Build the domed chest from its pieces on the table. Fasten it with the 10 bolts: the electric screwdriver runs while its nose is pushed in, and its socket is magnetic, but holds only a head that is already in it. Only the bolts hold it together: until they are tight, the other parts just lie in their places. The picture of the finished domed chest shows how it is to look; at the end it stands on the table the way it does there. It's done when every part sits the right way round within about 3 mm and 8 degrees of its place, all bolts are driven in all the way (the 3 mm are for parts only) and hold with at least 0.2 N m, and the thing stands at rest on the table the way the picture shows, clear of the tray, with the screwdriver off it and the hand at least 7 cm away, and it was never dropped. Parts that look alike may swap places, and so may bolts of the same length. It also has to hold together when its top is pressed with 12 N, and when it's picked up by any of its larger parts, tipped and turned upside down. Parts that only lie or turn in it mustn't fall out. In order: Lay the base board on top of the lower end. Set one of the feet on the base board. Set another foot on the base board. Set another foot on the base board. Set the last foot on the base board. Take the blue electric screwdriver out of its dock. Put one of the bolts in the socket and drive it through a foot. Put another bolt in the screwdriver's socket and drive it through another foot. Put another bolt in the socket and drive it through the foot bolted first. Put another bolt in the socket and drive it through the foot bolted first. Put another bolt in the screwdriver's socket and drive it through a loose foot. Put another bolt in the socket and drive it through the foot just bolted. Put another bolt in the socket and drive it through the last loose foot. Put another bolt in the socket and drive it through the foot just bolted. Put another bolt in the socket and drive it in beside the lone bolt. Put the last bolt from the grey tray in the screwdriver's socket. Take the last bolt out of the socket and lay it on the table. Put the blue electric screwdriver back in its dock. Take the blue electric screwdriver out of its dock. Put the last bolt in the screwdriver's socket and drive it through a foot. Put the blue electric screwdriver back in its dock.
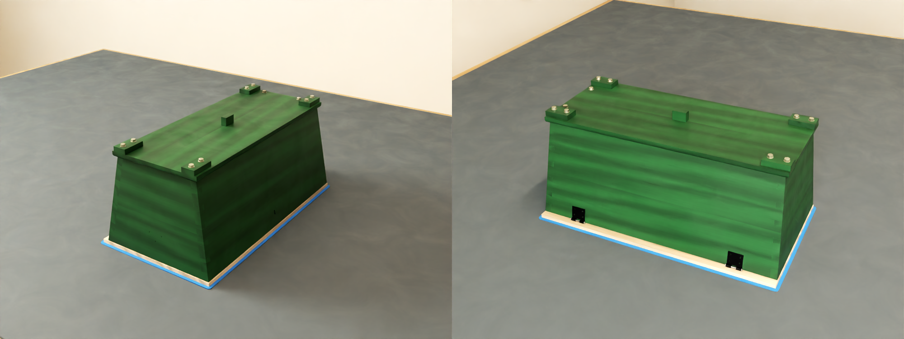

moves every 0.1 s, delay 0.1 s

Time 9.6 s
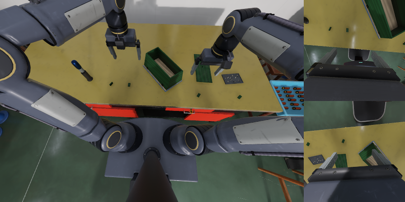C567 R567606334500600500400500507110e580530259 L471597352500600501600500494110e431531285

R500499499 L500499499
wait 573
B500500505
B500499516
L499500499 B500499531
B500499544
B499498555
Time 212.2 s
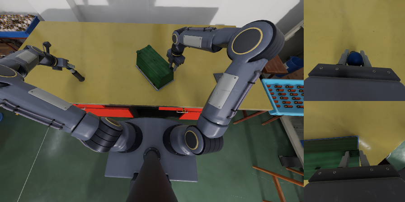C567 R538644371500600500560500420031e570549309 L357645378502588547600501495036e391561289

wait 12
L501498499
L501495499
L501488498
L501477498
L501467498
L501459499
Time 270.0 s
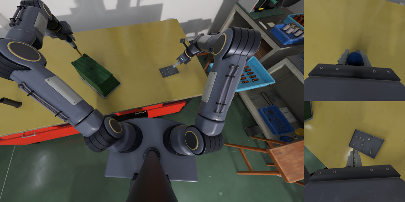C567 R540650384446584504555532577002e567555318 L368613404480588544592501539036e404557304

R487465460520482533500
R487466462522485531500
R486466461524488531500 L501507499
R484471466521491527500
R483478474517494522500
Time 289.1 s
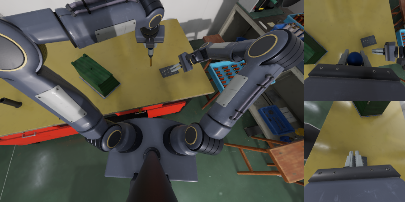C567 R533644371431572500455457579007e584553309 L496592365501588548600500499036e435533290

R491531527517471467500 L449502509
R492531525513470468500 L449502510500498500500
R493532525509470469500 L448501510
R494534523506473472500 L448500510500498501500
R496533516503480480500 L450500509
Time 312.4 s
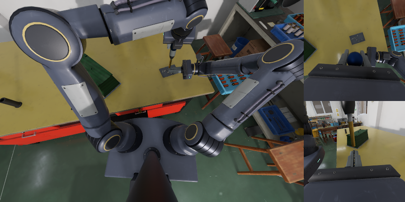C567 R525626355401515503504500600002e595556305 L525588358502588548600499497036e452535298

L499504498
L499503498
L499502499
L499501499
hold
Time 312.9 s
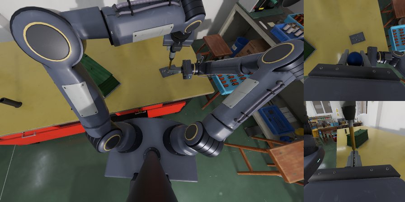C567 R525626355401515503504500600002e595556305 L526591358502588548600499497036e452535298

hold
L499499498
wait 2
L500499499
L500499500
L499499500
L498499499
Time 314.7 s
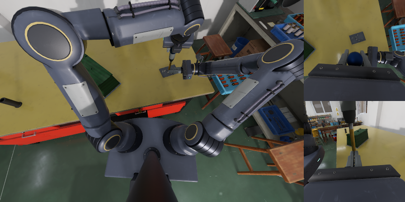C567 R525627355401516504504500600002e595556305 L526593358502588548600499497036e453535299

L499499499
L499498499
L499498499
hold
hold
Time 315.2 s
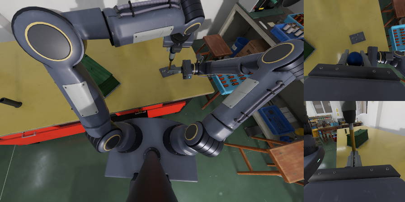C567 R525626355401515503504500600002e595556305 L526592358502588548600499496036e453535299

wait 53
R499499499500500500514
R499499499500500500508
hold
hold
hold
hold
R501499499501500500500 L499498499
R507498499 L499497499
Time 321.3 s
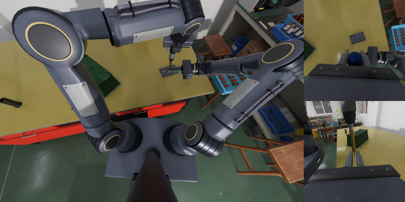C567 R525626355401515503504500600009e595556305 L526592358502588548600500496036e453535299

R514498499504499498500 L495496500
R520500501512497495503 L486495503500499500500
R522503504522495491503 L476495506500498500500
R515507507530492488503 L465496510500497500500
R508511510536489486495 L456498513500496500500
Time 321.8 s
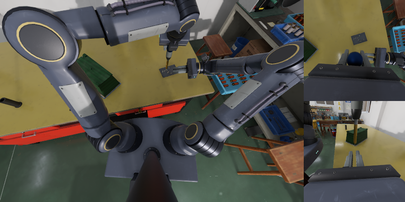C567 R534627356402521503499482598012e597556302 L520591360501588548600500498036e449535297

R503514512539486484500 L450501514499496500500
R500514512539484484500 L450502514499496500500
R498514511537482484500 L449501514500496500500
R498514511536481485500 L450500513500496500500e477500489
R498514510536479485500 L451500514500496500500
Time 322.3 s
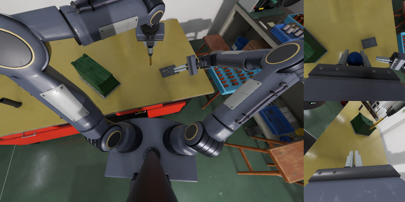C567 R536634362411546501463428559005e595555303 L495592368498588547600500505036e436533290

R497514511535477484500 L451500516500495500500
R497514511533475484500 L451499516500495500500
R497513512531474485500 L451500515500496501500
R497513512529472485500 L451501515500496501500
R498514511528470485500 L450501516500496500500
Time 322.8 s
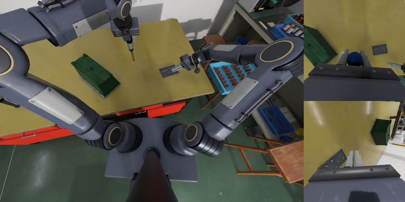C567 R535642369427568501432428484005e592556306 L468593376494588547599500513036e427533285

R498513511526468485500 L449501516500496500500
R498512511525466484500 L448501515501496500500
R498513511524465485500 L449502515501495500500
R499512511521465486500 L452502514500496500500
R499513512519463485500 L452502514500496501500
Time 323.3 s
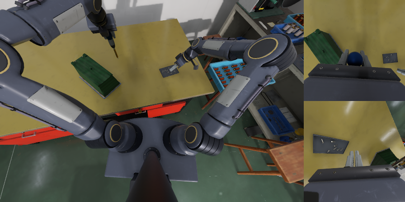C567 R534650375448586500451470418005e587558312 L440594385490588546598500521036e423535284

R498513512517462485500 L450502514501496501500
R499513511514462486500 L451502513501495500500
R499513511513460485500 L450502513500495500500
R499514512511460486500 L451502514500496500500
R498516512509460486500 L450502515501496500500e486515518
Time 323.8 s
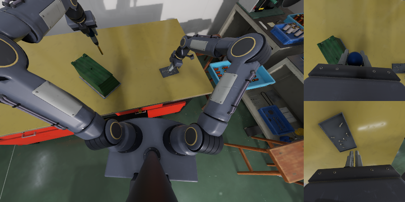C567 R533657382473596500518504402005e578563320 L413596393486588545596500529036e419538289

R498518511506461486500 L451501515501496501500
R499521510504463487500 L450501515501496501500
R500524507503471490500 L452503515500496500500
R501524504502481494500 L458506513500496500500
R501518501501490497500 L466509510501497501500
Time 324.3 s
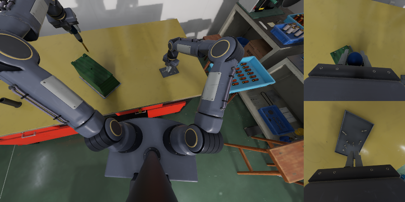C567 R529668386497600500577502436005e565571326 L382598400483588544594500535036e408547297

R500511500 L478511507501498501500
L489509502
R501501499500500500500 L497506500
hold
hold
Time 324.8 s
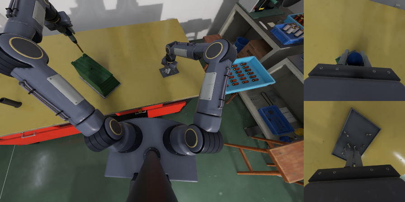C567 R529673386500600500582500443005e563574328 L371604404481588544592501538036e405553303

hold
hold
hold
hold
L501498499
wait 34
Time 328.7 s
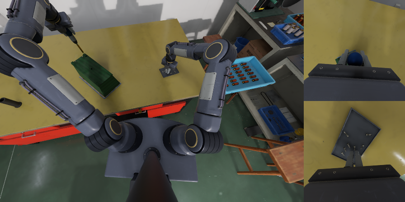C567 R529673387500600500582500443005e563574328 L371604404481588544593501538036e404553303

hold
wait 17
L502498498
R502499500 L502499498
R503500501 L502499497
R504502501500499500500 L503500497
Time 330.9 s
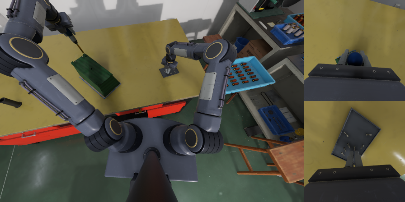C567 R529673387500600500582500443005e563574328 L371604404481588544593501538036e405553303

R504503501 L503501497
R503503501 L502501498
R502503500 L501501498
R501504499 L501501498
R501503499 L501500499
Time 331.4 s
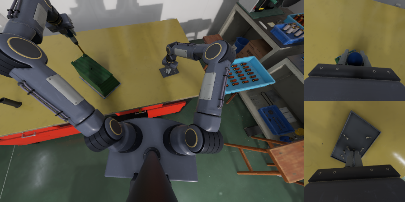C567 R530675388500600500583500444005e563576329 L371606403481588544593501538036e404553302

R501502499 L501499499
R501501499 L501499499
L501500499
L501500499
L501500499
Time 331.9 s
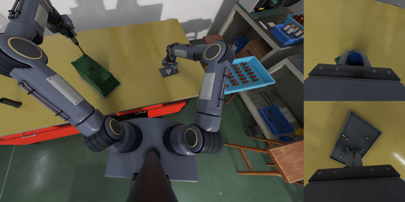C567 R530677388500600500583500444005e563577329 L371607403481588544593501538036e404553302

hold
L501499499
hold
hold
L501498498
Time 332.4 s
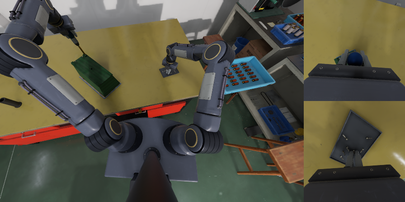C567 R530677388500600500583500444005e563577329 L371607403481588544593501538036e404553303

hold
hold
L501498499
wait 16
L501499499
hold
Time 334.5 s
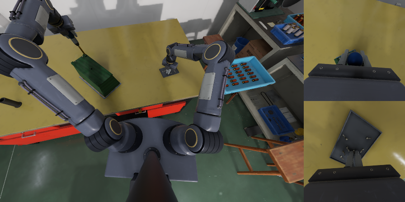C567 R530677388500600500583500444005e563577329 L371608403481588544593501538036e404553303

L500499499
L501499498
L501500498
hold
L501500499
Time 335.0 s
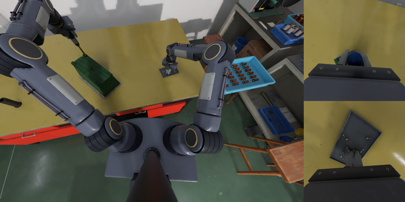C567 R530677388500600500583500444005e563577329 L371608404481588544593501538036e404553303

hold
L502499498
hold
L501499498
hold
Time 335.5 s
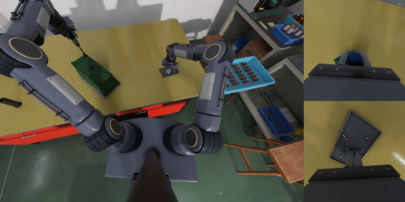C567 R530677388500600500583500444005e563577329 L371609403481588544593501538036e404553303

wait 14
L501499499
L501501499
L501503499
L501505499
hold
L500504499
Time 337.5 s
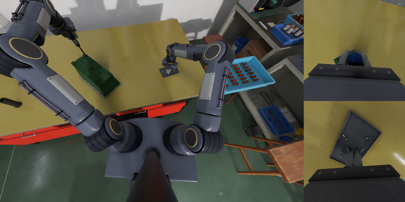C567 R534677390500600500583500445005e567577332 L374610405481588544592501539036e408554304

L500504499
hold
hold
hold
hold
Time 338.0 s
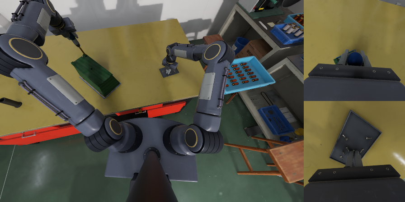C567 R534677390500600500583500445005e567577332 L374610405481588544592501539036e408554304

L501504499
L501505499
hold
L500505499
hold
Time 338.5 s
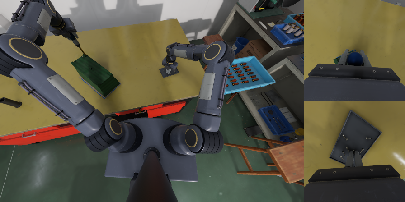C567 R534677390500600500583500445005e567577332 L374611405481588544592501539036e408554304

L500505499
hold
L500506499
hold
hold
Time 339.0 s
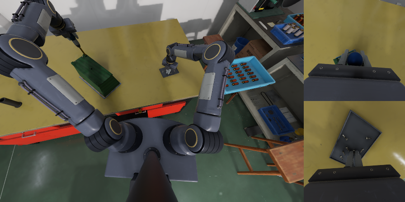C567 R534677390500600500583500445005e567577332 L374611405481588544592501539036e408554304

hold
hold
R500499499500500500495 L501506499
hold
hold
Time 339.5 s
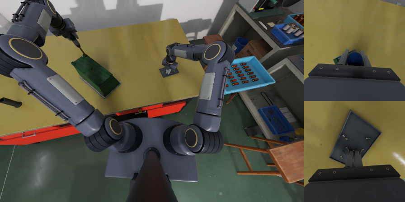C567 R534677390500600500583500445005e567577332 L374611405481587544592501539036e408554304

hold
hold
L500506499
R500498499
R500492499500502501500
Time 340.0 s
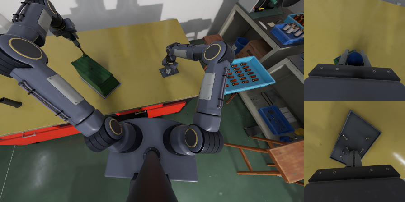C567 R533677390500600500583500445002e567577332 L374611405481588544592501539036e408554304

R499485498500505502500
R499477495500513504500
R499472492499522507500 L500506499
R499474490497531511500
R499478488495538513500
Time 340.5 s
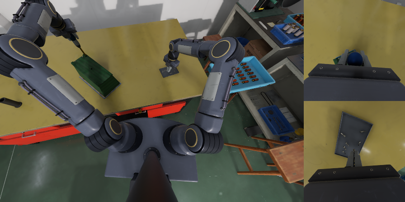C567 R533667388492600500566506425002e570571329 L374612405481588544592501539036e408554304

R498481488493540514500 L501506499
R498483488491540514500
R499485487489539514500
R499485486487538514500
R499485487485537514500 L500506499
